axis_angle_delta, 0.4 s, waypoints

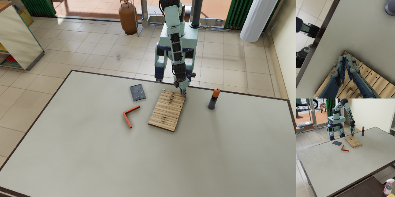R 409 121 45, -13 14 -98, 74 67 0, 6. Base. Camera 1201 130 1025, -57 -20 -80, -23 97 -8

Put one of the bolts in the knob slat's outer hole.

position: 0.0 0.0 0.2; gripper: 0.0
